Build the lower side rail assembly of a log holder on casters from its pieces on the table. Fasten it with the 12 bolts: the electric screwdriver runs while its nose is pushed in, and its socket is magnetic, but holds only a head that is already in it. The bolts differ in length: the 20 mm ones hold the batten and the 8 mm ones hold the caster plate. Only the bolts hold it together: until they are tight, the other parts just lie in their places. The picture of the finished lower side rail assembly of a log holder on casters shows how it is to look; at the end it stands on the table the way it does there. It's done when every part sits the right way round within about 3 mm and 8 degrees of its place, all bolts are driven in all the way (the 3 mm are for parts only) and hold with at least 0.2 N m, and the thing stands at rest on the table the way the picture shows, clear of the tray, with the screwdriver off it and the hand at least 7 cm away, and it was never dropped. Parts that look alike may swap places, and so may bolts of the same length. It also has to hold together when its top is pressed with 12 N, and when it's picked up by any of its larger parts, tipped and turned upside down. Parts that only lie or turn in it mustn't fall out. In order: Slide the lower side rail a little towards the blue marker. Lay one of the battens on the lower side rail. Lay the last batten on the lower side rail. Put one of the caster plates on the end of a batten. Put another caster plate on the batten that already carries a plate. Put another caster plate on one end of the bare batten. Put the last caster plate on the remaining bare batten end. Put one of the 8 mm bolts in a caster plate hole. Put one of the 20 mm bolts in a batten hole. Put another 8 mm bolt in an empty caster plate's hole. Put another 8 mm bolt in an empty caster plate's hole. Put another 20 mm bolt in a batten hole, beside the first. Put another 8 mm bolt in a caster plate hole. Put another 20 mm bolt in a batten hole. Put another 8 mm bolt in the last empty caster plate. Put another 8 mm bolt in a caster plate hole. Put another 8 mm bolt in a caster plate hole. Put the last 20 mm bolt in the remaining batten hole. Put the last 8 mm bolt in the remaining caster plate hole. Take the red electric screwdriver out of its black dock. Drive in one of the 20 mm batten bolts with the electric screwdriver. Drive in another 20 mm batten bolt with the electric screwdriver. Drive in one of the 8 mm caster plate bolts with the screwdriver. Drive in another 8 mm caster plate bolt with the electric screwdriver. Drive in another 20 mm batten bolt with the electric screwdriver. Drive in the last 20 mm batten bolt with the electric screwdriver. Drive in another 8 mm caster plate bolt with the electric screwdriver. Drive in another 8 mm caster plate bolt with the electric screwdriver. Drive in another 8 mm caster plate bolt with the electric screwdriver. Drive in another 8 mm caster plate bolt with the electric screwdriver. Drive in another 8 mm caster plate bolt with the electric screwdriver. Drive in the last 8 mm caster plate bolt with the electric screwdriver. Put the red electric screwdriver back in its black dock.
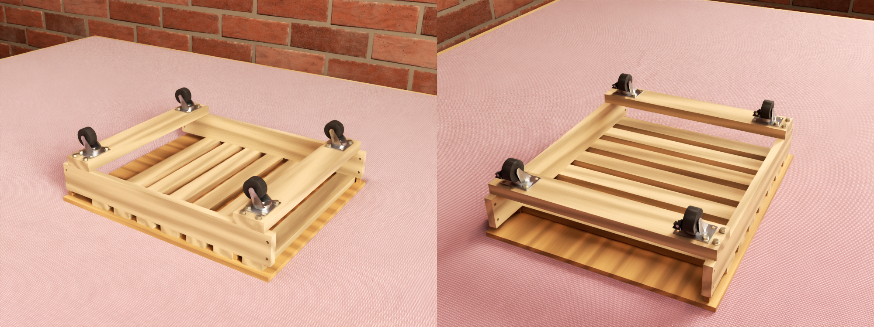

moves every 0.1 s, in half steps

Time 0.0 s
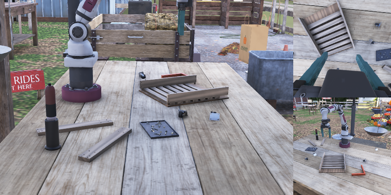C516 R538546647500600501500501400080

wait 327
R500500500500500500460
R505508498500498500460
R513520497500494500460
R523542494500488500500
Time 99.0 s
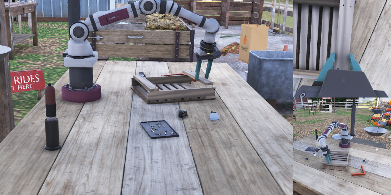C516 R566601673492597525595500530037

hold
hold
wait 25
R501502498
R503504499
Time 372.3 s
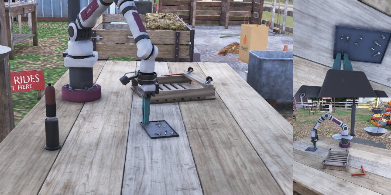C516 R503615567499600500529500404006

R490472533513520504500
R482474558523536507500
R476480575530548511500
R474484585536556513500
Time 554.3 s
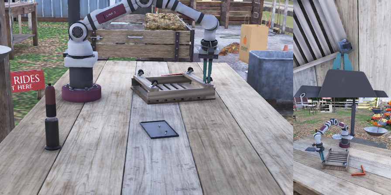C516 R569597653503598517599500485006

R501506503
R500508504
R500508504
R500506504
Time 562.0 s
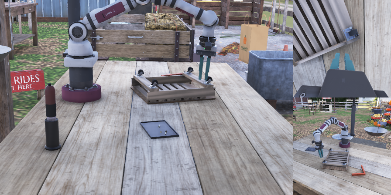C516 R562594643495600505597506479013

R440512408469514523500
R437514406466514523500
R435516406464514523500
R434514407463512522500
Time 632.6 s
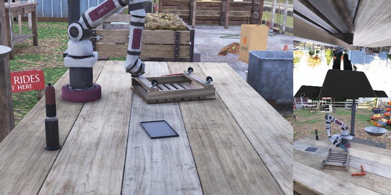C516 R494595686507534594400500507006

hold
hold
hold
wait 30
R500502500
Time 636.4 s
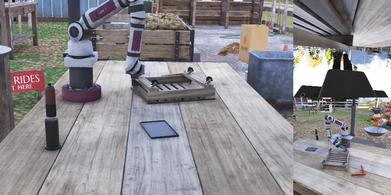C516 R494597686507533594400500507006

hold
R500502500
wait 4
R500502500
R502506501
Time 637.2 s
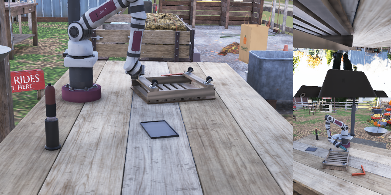C516 R494597686507534594400500507006

R501506503
R499504502
hold
hold
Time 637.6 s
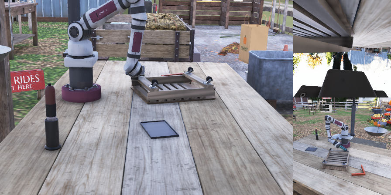C516 R494598686507534594400500507006

hold
hold
hold
R500502500
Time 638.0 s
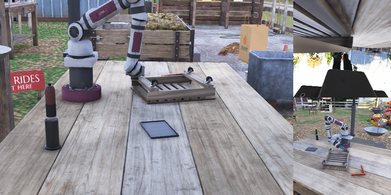C516 R494598687507534594400500507006

hold
hold
hold
hold
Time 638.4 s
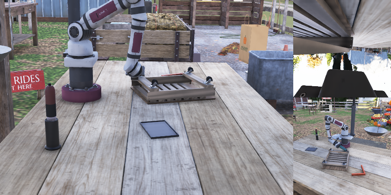C516 R494598687507534594400500507006

hold
hold
R500500500501500498503
hold
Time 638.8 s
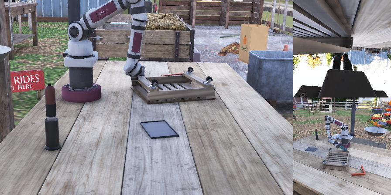C516 R494598687507534594400500507006

R500500500500500500500
hold
hold
hold
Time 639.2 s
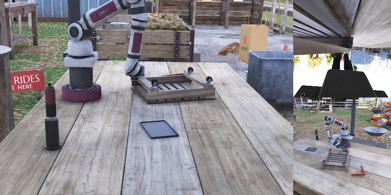C516 R494598687507533594400500507008

hold
hold
hold
hold
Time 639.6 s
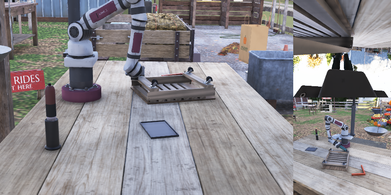C516 R494598687507533594400500507008

hold
hold
hold
hold
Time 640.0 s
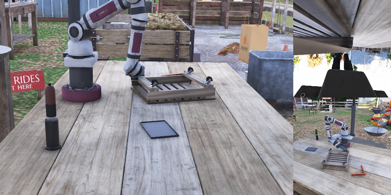C516 R494598687507533594400500507008

hold
hold
hold
hold
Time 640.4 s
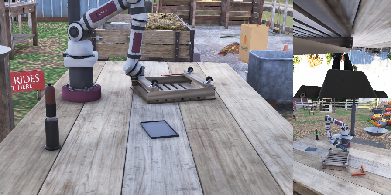C516 R494598687507533594400500507008

hold
hold
hold
hold
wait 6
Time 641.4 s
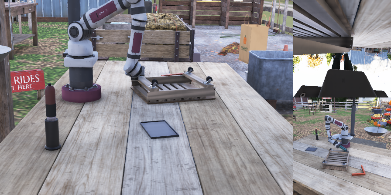C516 R494598687507533594400500507008

hold
hold
hold
hold
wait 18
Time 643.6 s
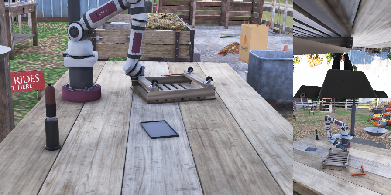C516 R494598687507533594400500507008

hold
hold
hold
hold
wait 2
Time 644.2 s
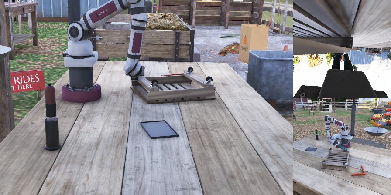C516 R494598687507533594400500507008

hold
hold
hold
R501492498
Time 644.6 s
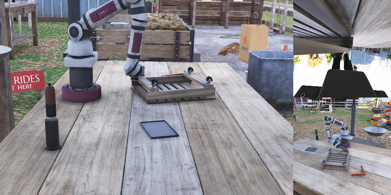C516 R494598687507533594400500507008

R501480498
R498468495
R497458487497498501540
R489460468492494503500
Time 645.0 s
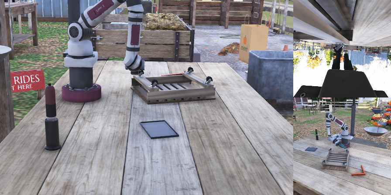C516 R493591684506535593400500507008

R482468442484490505500
R478478418475488506500
R476486404470488507500
R474490398467488508500
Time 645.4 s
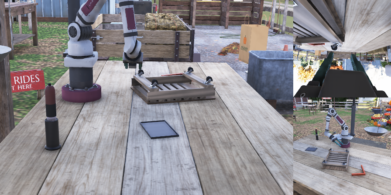C516 R488586666498552585400496500048

R475490396464490509500
R479488394464494509500
R480490392465498507500
R480492390465498507500
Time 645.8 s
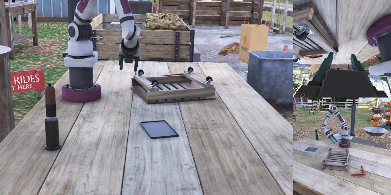C516 R484584644493571570400491499048

R481492388463498507500
R479490385463500507500
R474492385463502507500
R472490386463504507500
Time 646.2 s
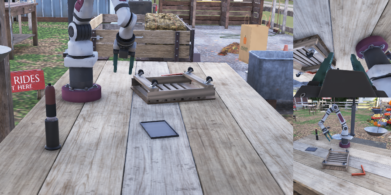C516 R479582620491586549401488503048

R471488387463504507500
R470488389463506507500
R467490390463506507500
R464488391465506507500
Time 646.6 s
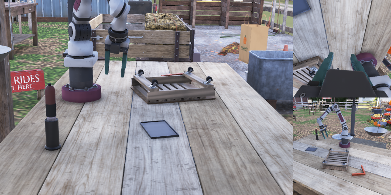C516 R473579597489596527402486511048

R463488390463508507500
R463488390463508507500
R462488392463508507500
R459488393462508506500
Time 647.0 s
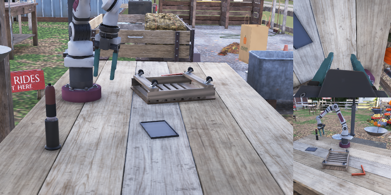C516 R466577577487599507403486520048

R457486392462508504500
R456484394462508504500
R453482397462508506500
R447480400462508506500
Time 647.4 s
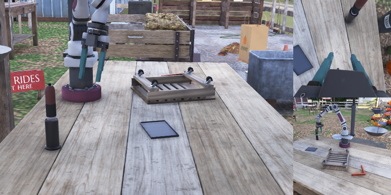C516 R455574552484596479405491531048

R440480404462508506500
R435478406460508505500
R430478407460508505500
R439490416466508506500
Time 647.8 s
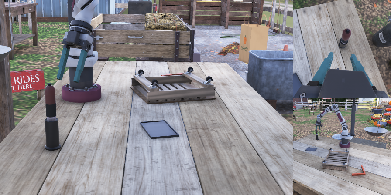C516 R441570532479587456408497538048

R452508430473506505500
R469518449483502503500
R483522467
R492518480
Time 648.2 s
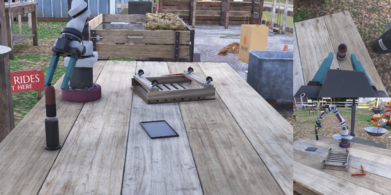C516 R436573523477583448408500540048

hold
hold
hold
hold
hold
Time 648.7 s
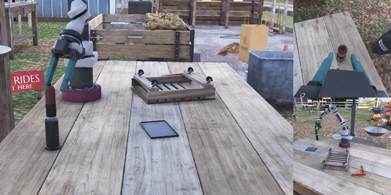C516 R435574522477582448408500540048

hold
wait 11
R499504497
R496512494
R495520488
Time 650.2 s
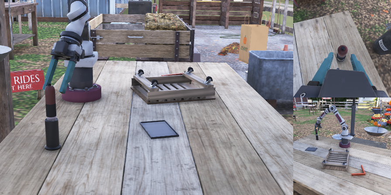C516 R435576521477582448408500540048

R494526486
R493528483
R495528484
R494524486
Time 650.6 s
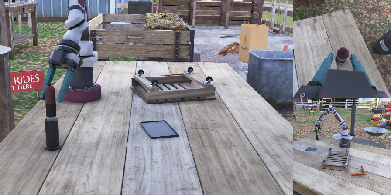C516 R433582517477582448408499540048

R493518488
R494514490
hold
hold
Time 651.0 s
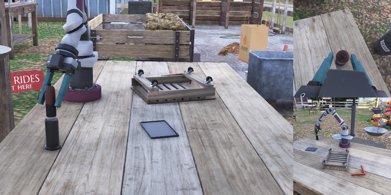C516 R432584516477582448408499540048

hold
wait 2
R500500500500500500460
R500500500500500500460
R500500500500500500460
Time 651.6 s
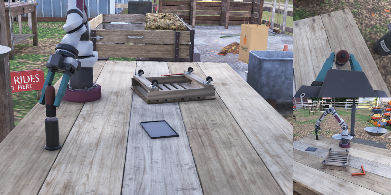C516 R432584516477582448408500540033

R500500500500500500460
hold
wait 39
R500498500
R500486500
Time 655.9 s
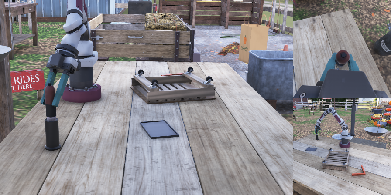C516 R432584516477582448408500540029

R500472500
R500460500
R498452499
R499448497
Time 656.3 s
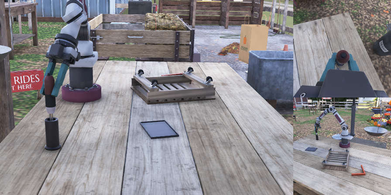C516 R432575516477582448408500540029

R500450496
R501450494
R502452496
R501452498
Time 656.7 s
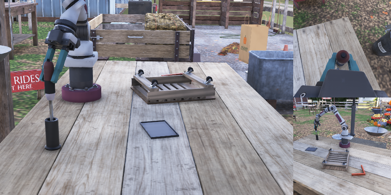C516 R433565515477582448408500540029

R504452502
R515454505498502499500
R532460511500504496500
R559478520504506491500
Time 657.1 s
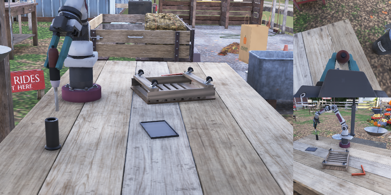C516 R436557517478583448409501541029

R583494530506508487500
R593502537506508487500
R595502542508508488500
R595502547509508487500
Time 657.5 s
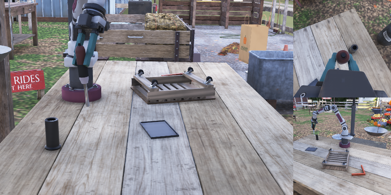C516 R455556524481587454412506547029

R593502550509510487500
R591500556510510489500
R589498559510510489500
R587498563509510491500
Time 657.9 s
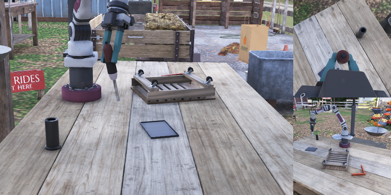C516 R476556538486591461417510555029

R584498566511510492500
R581500571511512492500
R581500575510512494500
R577498583509510495500
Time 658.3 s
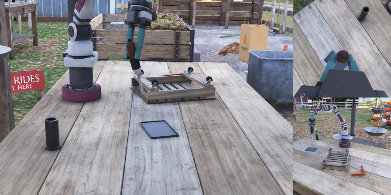C516 R491555552487594468422510561029

R571498586511512496500
R565500590511512496500
R561502593511512496500
R553502595510512498500
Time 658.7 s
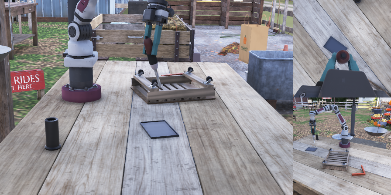C516 R507555573486596476428507569029

R547504599509512500500
R541506603508514502500
R536506604510514503500
R530500606509512504500
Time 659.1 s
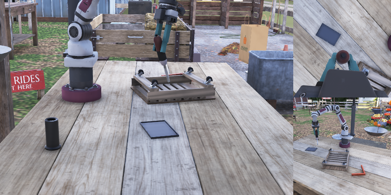C516 R515556595482597483435501576029

R525496608507512504500
R520496608506514505500
R516500608505514507500
R510502607505514507500
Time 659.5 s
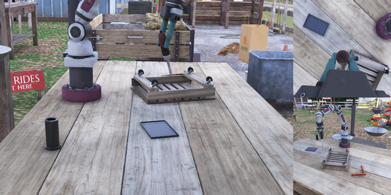C516 R518555618476596487442496581029

R502502606505514507500
R496500603505514509500
R491498605502512510500
R484500606499514511500
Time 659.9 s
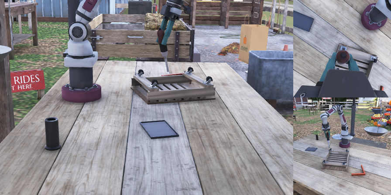C516 R517555638470595491449492586029

R479502606499514511500
R472502602498514513500
R464502600496512513500
R458500600496512513500
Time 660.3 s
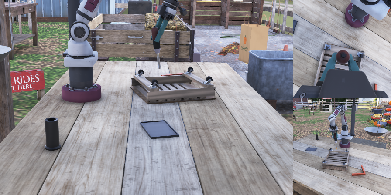C516 R510556662460591490458491591029

R454498598494512513500
R450496598492514512500
R443496597491514513500
R437498592488512514500
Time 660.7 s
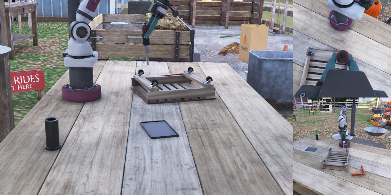C516 R498555682451586488467495594029

R437506583487510514500
R446524560491508509500
R462540537495506506500
R480540517
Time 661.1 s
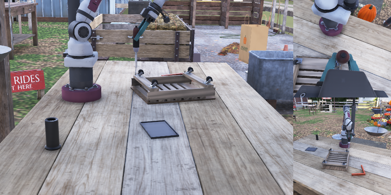C516 R489559693446582484471499596029

R496532505499502502500
R501518498
hold
hold
hold
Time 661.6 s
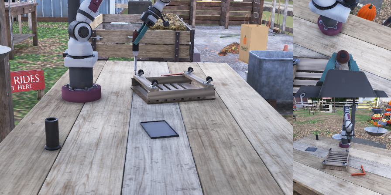C516 R488564693445582484472499596029

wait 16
R500500500
R502506501
R502510501
R501508498
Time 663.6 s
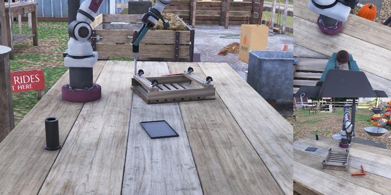C516 R488565694445582484472500596029

R501502498
hold
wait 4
R500500500
R500502500
